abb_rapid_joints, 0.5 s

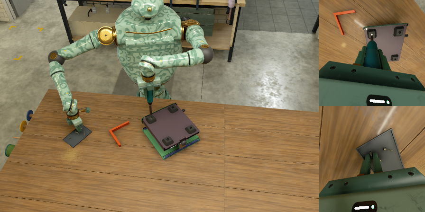R joints 48 76 -70 97 -126 74 -118, 388 -466 16, 1 0 -100, 86 51 1, 9. L joints 108 8 -90 92 136 -112 -52, 437 -26 299, 1 -1 -100, -14 99 -1, 31. Torso joints 318. Base. Camera 1527 -39 1385, -68 4 -73, 9 100 -3
T_ROB_R: MoveAbsJ [47.7,75.7,-70.4,96.5,-126.4,73.6,-118.5], vmax, fine, tool0;
T_ROB_R: g_MoveTo 9.4;
T_ROB_L: MoveAbsJ [108.2,8.4,-89.6,92.2,136.4,-111.7,-52.0], vmax, fine, tool0;
T_ROB_L: g_MoveTo 31.2;
Set_torso [317.6];
Set_base [0.0,0.0,0.0];

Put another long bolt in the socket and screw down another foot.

T_ROB_R: MoveAbsJ [47.6,75.8,-70.4,96.6,-126.4,73.5,-118.4], vmax, fine, tool0;
T_ROB_R: g_MoveTo 7.4;
T_ROB_L: MoveAbsJ [108.3,8.3,-89.6,92.1,136.6,-111.7,-51.9], vmax, fine, tool0;
T_ROB_L: g_MoveTo 21.4;
